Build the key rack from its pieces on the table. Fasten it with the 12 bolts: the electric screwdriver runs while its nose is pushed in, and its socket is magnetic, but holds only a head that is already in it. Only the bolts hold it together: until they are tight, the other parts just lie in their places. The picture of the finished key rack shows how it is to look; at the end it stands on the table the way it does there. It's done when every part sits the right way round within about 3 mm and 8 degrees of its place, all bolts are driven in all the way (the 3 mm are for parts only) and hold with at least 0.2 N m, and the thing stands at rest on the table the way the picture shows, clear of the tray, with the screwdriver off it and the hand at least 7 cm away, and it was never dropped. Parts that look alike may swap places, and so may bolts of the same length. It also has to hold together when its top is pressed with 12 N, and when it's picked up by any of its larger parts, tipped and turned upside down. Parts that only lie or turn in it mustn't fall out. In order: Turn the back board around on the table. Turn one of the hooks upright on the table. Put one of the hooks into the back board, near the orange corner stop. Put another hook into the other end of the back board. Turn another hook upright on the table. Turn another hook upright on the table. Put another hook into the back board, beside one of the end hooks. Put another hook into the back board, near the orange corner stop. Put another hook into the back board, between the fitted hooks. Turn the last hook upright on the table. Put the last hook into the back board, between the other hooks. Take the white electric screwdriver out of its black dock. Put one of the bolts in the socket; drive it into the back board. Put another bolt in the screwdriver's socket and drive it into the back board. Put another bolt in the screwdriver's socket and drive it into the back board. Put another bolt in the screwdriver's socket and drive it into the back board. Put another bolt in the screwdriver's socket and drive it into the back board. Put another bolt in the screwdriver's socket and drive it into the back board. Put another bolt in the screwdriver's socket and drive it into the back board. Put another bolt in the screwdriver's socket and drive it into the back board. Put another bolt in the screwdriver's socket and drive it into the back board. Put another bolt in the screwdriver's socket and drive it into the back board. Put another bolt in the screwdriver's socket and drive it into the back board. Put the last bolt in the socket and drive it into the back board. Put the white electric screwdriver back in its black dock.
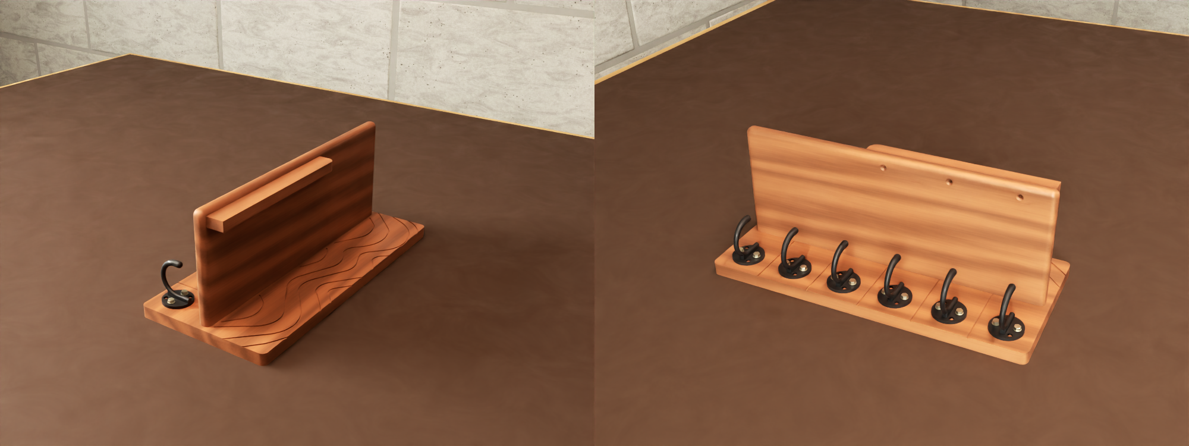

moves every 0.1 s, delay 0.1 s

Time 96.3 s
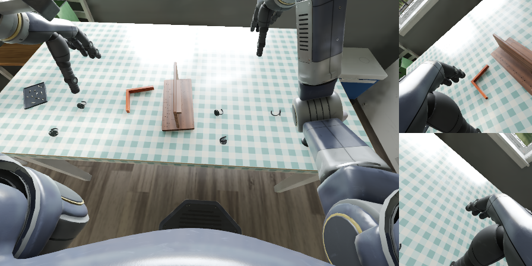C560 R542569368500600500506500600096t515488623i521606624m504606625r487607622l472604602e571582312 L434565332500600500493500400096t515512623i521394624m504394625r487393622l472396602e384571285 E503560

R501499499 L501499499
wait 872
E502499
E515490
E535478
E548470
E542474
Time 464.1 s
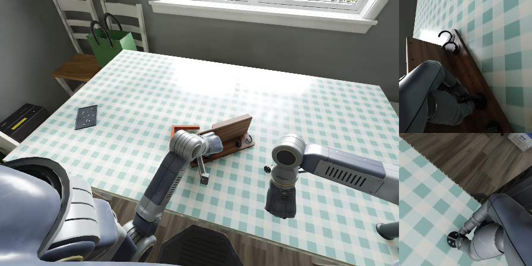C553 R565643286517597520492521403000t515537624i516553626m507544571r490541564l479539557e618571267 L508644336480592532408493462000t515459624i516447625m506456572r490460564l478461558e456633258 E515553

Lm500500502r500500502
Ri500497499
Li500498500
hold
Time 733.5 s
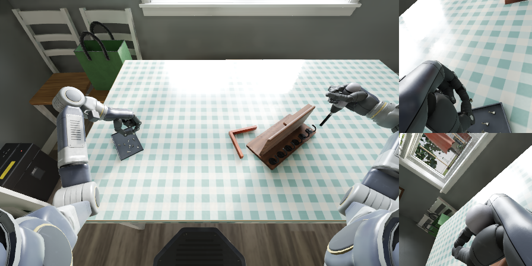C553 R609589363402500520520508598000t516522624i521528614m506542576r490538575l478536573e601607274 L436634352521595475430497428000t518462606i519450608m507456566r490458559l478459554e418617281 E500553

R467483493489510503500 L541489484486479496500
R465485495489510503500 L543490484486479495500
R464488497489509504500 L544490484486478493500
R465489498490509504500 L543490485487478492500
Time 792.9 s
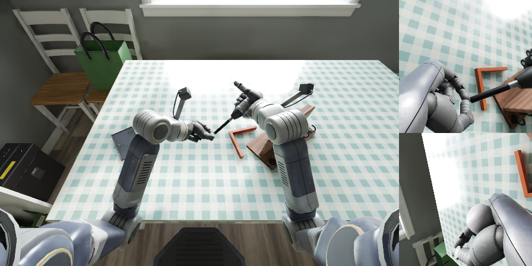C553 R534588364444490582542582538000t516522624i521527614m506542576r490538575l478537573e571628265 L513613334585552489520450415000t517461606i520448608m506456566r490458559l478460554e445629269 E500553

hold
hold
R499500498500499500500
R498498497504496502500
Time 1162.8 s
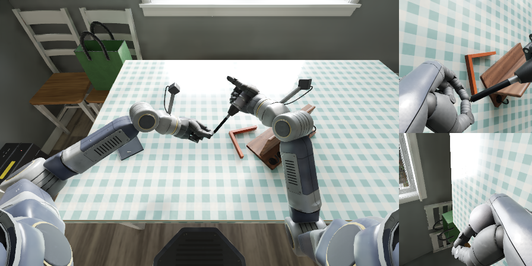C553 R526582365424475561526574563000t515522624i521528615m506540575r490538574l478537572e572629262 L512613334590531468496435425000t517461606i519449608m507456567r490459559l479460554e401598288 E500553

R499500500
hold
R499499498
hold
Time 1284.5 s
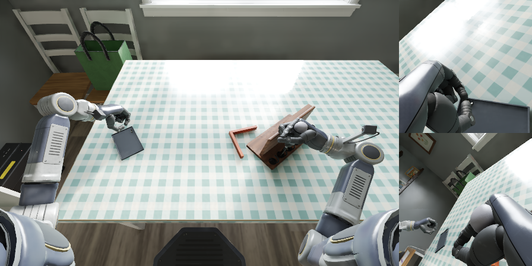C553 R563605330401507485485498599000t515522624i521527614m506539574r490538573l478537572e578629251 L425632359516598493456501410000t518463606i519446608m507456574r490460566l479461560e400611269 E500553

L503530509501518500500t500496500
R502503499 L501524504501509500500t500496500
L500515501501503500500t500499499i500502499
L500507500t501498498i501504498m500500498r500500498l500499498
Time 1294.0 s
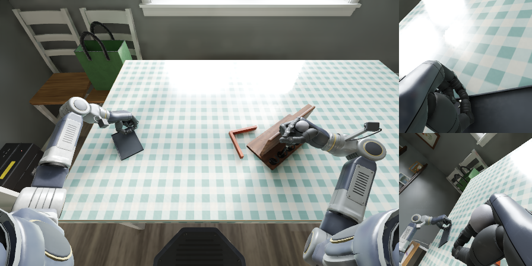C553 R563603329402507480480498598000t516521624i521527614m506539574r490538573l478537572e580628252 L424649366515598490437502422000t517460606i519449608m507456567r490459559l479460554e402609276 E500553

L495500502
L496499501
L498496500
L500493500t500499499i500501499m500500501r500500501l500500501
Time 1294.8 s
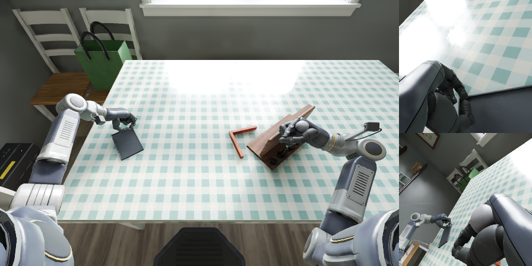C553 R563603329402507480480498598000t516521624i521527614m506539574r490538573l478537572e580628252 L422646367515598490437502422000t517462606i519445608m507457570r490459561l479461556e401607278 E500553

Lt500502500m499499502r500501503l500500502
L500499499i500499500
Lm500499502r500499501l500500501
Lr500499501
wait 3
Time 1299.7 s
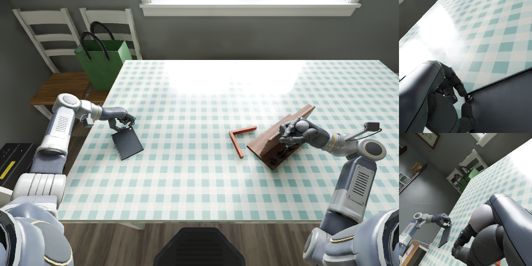C553 R563603329402507480480498598000t516522624i521527614m506539574r490538573l478537572e580628252 L419647369521598494424512437003t517466606i518440608m506457574r490460566l478461560e402604283 E500553

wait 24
L501500499500502500500
L503502500499515502500
L506504501498526503500
L505503501499519502500
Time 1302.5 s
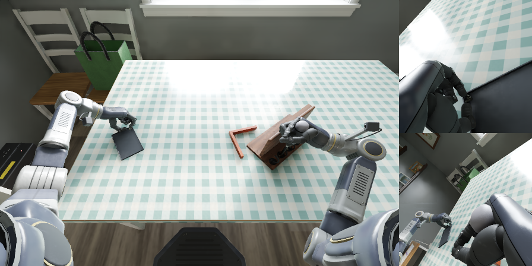C553 R564603329402507480480498598000t516522624i521527614m506539574r490538573l478537572e580628252 L420648370517598490415510448003t517466606i518440608m506457574r490460566l478461560e402601287 E500553

L502503500500507501500
R500499498 L500504498
L500505499
Lt499501501
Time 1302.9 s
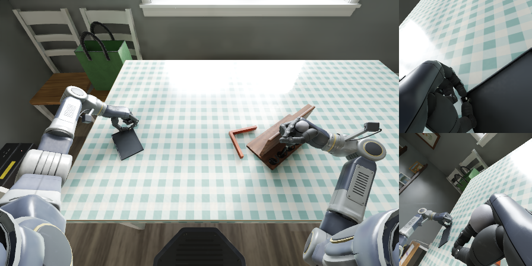C553 R563603329402507480480498598000t516522624i521527614m506539574r490538573l478537572e580628252 L421649370515598488409509459002t518466605i518440607m506457574r490460566l478461560e405596295 E500553

Lt499501502
Lt498501502
Li499500501
Lt498501503
hold
Lt497501503
hold
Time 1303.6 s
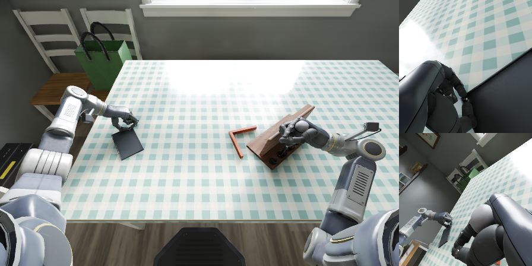C553 R563604329402507480480498598000t516522624i521527614m506539574r490538573l478537572e580628252 L421649370515598488409509459002t519466606i518440608m506457574r490460566l478461560e405595295 E500553

Lt497502502
hold
Lt496503502
hold
hold
hold
Lt496503502
hold
Lt495503501
Lt495503502
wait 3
Lt495503502i500499500
hold
L498505499500497499500
L497504499501487498500e492514481
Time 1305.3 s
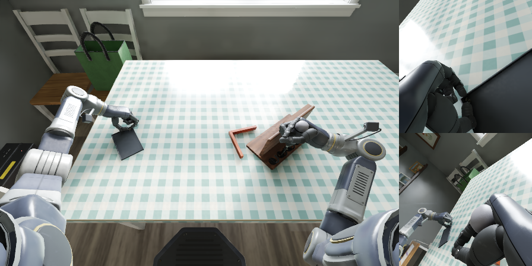C553 R563603329402507480480498598000t516522624i521527614m506539574r490538573l478537572e580628252 L421649370515598488409508459003t518466606i518439608m506457574r490460566l478461560e405595295 E500553

L497504498501481497500
L498505498501487497500i500501500
L498506498t499498501i500505500
Lt501498501
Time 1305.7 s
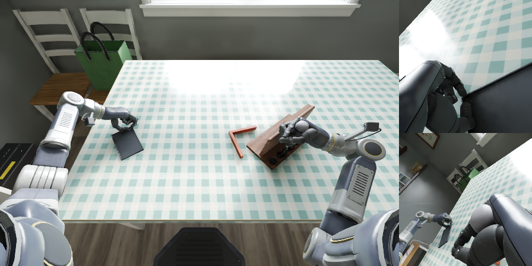C553 R563603329402507480480498598000t516522624i521527614m506539574r490538573l478537572e580628252 L421649370519598492419512443002t516465606i518439608m506457574r490460566l478461560e402601287 E500553

Lt502498501i501505500
Lt501498501i501505500
Li500505500
Lt500498500i500499500
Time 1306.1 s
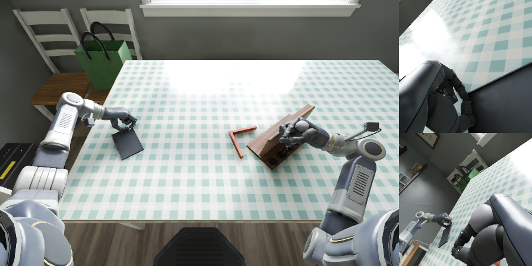C553 R563604329402507480480498598000t516522624i521527614m506539574r490538573l478537572e580628252 L420649370519598493419512443000t518463606i519445608m506457574r490460566l478461560e402601287 E500553

Lt500502500i499500500
Lt500500499i500502499m500500499r500500498l501500498
Lm500500497r500500497
Lt500499500i500503500m500500497l500500497
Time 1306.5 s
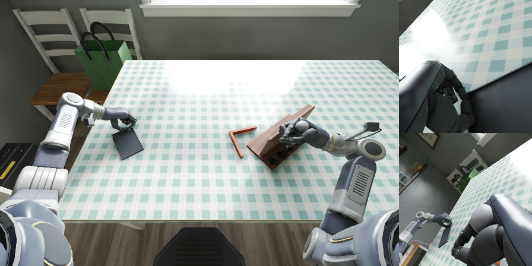C553 R563603329402507480480498598000t516522624i521527614m506539574r490538573l478537572e580628252 L420649370520598493419512443000t518462605i519447607m506457574r490460566l478461560e402601287 E500553

Lm500500497r500500497
Lt500499500m500500497r500500497l500500498
Lt500498500i500502499m500500497l500499498
L500500499500500500500r499499498l500499498
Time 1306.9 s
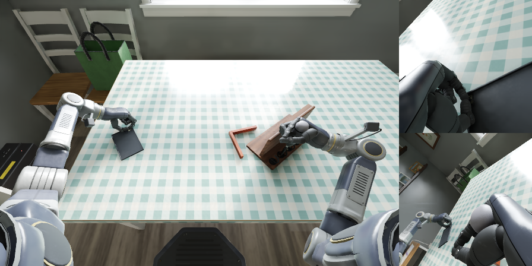C553 R563603329402507480480498598000t516522624i521527614m506539574r490538573l478537572e580628252 L420649370519598493419512443000t518461605i519449607m506457570r491460562l479460556e402601287 E500553

Lm500499498l500499498
hold
L500500499r500499499
hold
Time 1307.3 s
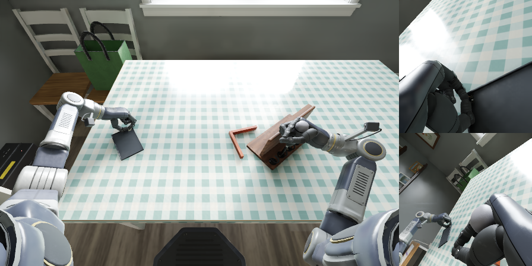C553 R563603329402507480480499598000t516522624i521527614m506539574r490538573l478537572e580628252 L421649370519598492419511443000t518461605i519449607m506456567r490459560l478459554e402601287 E500553

hold
hold
hold
hold
hold
hold
hold
hold
hold
hold
hold
hold
hold
hold
Rt507526493
hold
hold
Rt508527492
hold
hold
hold
hold
hold
hold
Rt509527492
hold
hold
hold
hold
hold
hold
hold
Ri503486487
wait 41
Ri503486488
hold
Rt509527492i503486487
Rt509526492
hold
hold
hold
hold
hold
hold
hold
hold
hold
hold
hold
hold
hold
hold
hold
hold
Lt499500500i500499500m500500501r500500501l501501501
Lt499504502i499494501m500500502r500500503l501502503
Lt499507502i498489501m500501507r500500504l500501503
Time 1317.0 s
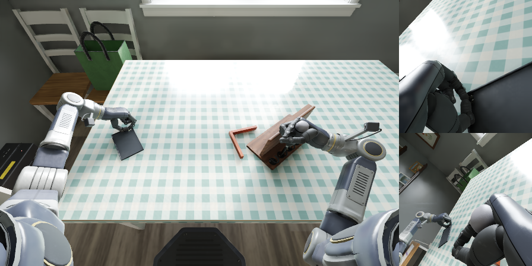C553 R563603329402507480480498598000t515521624i521527614m506539574r490538573l478537572e580628252 L421649370519598492419511443000t518461605i519449607m506456567r490458559l478459554e402601287 E500553

Lt500508502i499490500r500500504
Lt499509502i499493500m500500505r500500502l500500502
Lr500500502
Lt499505500l500500502
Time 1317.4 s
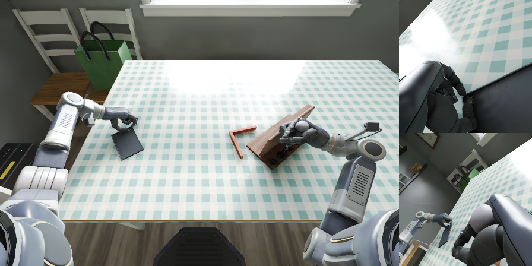C553 R563604329402507480480498598000t515521624i521527614m506539574r490538573l478537572e580628252 L421649370519598492419511443007t518468607i518437607m507457574r490458564l478461557e402601287 E500553

Lr500501501
Lt498503500r500501501l500500502
hold
Lt498502500r500501501
hold
L498496499
L498490498t498501500
L498478498
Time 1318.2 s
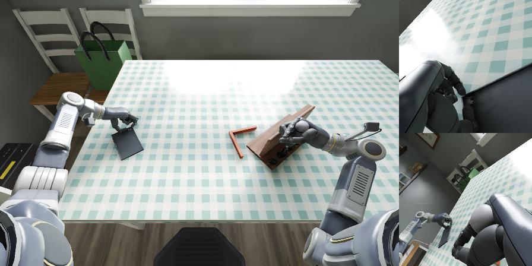C553 R563604329402507480480498598000t515521624i521527614m506539574r490538573l478537572e580628252 L421648370519598492419511443010t518471606i518437608m507456574r490460566l478461560e402601287 E500553

Rt510527492 L500466498t500498500
L502459499
L502458499t501498501
Rt509527492 L501459499e491485504
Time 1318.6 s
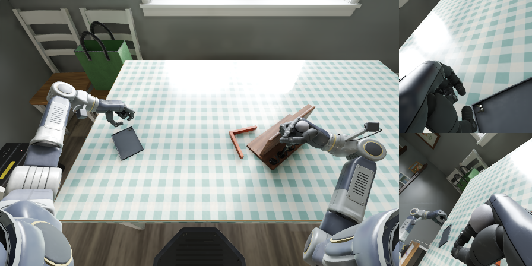C553 R564603329402507480480498598000t516521624i521527614m506539574r490538573l478537572e580628252 L421636370519598493419512443009t517470606i518437608m507456574r490460566l478461560e400599286 E500553

L500460499
L499469498
L499479498
L500490499
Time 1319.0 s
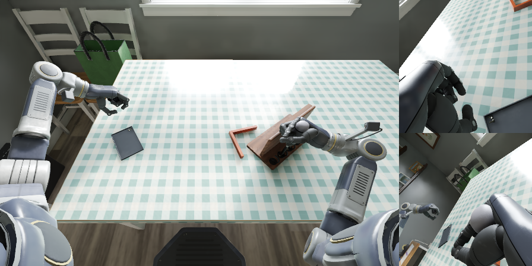C553 R564603329402507480480498598000t516521624i521527614m506539574r490538573l478537572e580628252 L421619369519598493419512443008t517469607i518437608m507456574r490460566l478461560e396593288 E500553

L500496499
L500499499
hold
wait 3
L500501497499498501500
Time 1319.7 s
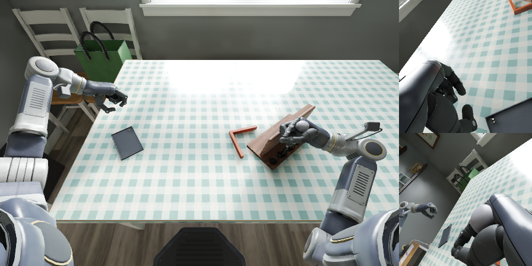C553 R564603329402507480480498598000t516521624i521527614m506539574r490538573l478537572e580628252 L420617369519598492419512443008t517469607i518437608m507456574r490460566l478461560e396592288 E500553

L498504494498495502500
Rt508527492 L497507490496492503500
L497510486494489504500
L498511483494485505500
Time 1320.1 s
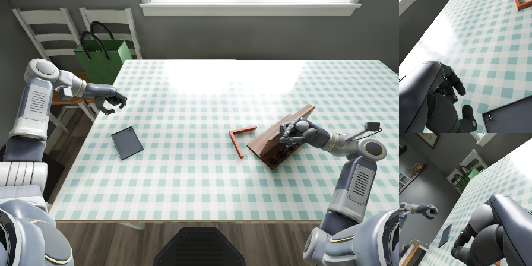C553 R564603329402507480480498598000t516521624i521527614m506539574r490538573l478537572e580628252 L420618367517598490423507437008t517469607i518437608m507456574r490460566l478461560e395594286 E500553

L498510482495482506500
L499508481496480505500
L501505482498478504500
L504502483499478502500
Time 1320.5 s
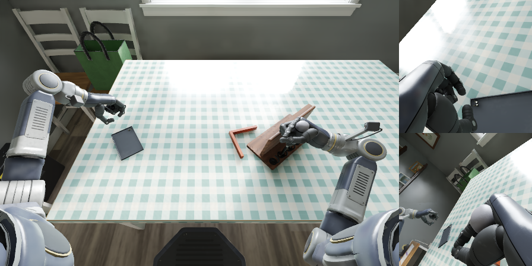C553 R564603329402507480480498598000t516521624i521527614m506539574r490538573l478537572e580628252 L419623361513598486438497421008t517469607i518437608m507456574r490460566l478461560e394601276 E500553

L505499485501479501500
L505496486503480500500
L505493488504483499500e506512482
L505492491504487498500
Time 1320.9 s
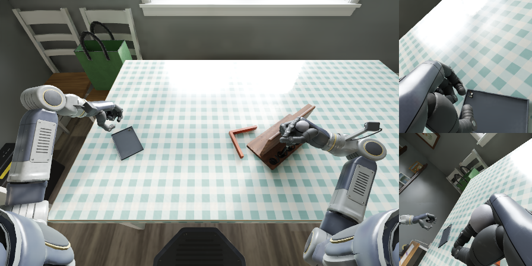C553 R564603329402507480480498598000t516521624i521527614m506539574r490538573l478537572e580627252 L420623354514599491467496406008t517469607i518437608m507456574r490460566l478461560e397609266 E500553

L504494494503491498500
L502497496501495499500
L501498498
hold
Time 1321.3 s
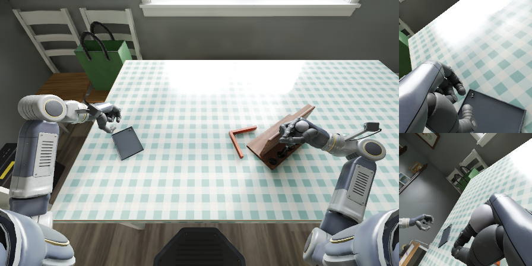C553 R564604329402507480480498598000t516521624i521527614m506539574r490538573l478537572e580628252 L422621351517598499485502401008t517469607i518437608m507456574r490460566l478461560e399613262 E500553

L500499499500500500500
hold
hold
L500500499
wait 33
Rt507527492
hold
hold
Rt508527492
hold
hold
hold
hold
hold
hold
hold
Ri503486488
hold
hold
hold
Rt509526493i504485487
hold
hold
Ri503484486
hold
hold
hold
Ri504484485
hold
hold
Ri503485486
Ri503485487
hold
hold
Ri504484485
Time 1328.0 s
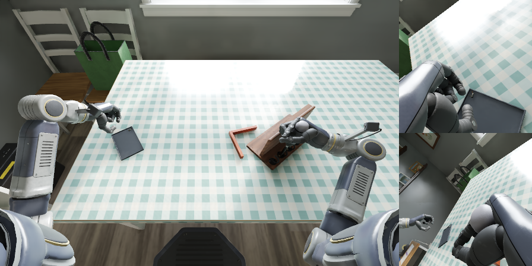C553 R564604329402507480480498598000t515522624i521527614m506539574r490538573l478537572e580628252 L422621351517598499486501401008t517469607i518437608m507456574r490460566l478461560e399613262 E500553

hold
hold
Rt509526492i503485486
hold
hold
hold
hold
hold
hold
hold
hold
hold
hold
hold
hold
hold
hold
hold
hold
hold
hold
hold
hold
hold
hold
hold
hold
hold
hold
hold
Ri503486487
hold
hold
hold
hold
hold
hold
hold
Rt510527492
hold
hold
hold
hold
hold
Rt509527492
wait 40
L499503503500502500500
L499507509500504500500t500499500i500502500
L499513517500512500500t500496500i500505500
L499517523501522500500
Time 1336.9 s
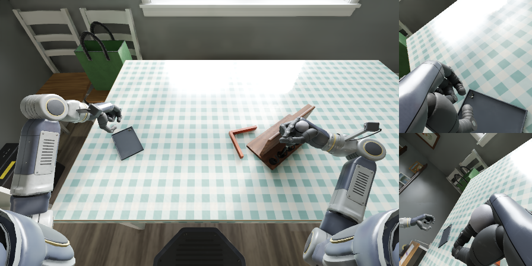C553 R564603329402507480480498598000t516521624i521527614m506539574r490538573l478537572e580628252 L422623353517598498483501402007t517469607i518437608m507456574r490460566l478461560e399612263 E500553

L499519524501528499500t500497500i500505500
L499518522500531500500t500498500i500505500e494477532
L499517520500532500500t500498500i501505500
L498517517501532500500t500498500i501505500
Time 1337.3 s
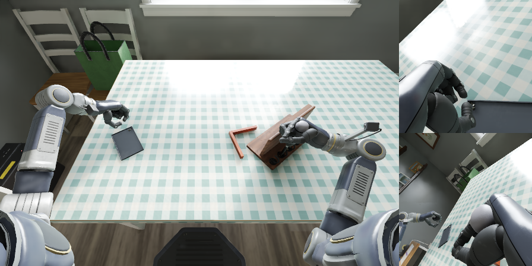C553 R564603329402507480480499598000t516521624i521527614m506539574r490538573l478537572e580628252 L422631363516598491446501416000t517465607i518443608m507456574r490460566l478461560e397605274 E500553

L499522514501529500500t500497500i500504500
L499526512501524500500i500503500
L499525507501515500500t500496500
L500521501t500495499
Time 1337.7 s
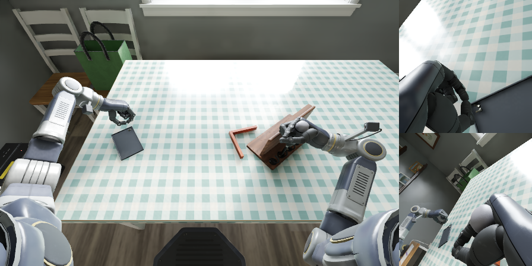C553 R564603329402507480480498598000t516521624i521527614m506539574r490538573l478537572e580628252 L421640370511598486416502446000t517462607i519448608m507456574r490460566l478461560e401595290 E500553

L500513498t500499499i500502499
Lt501497498i501504498m500500497r500499498l501500498
Lr500500497l501500497
Lm500500497r500500497
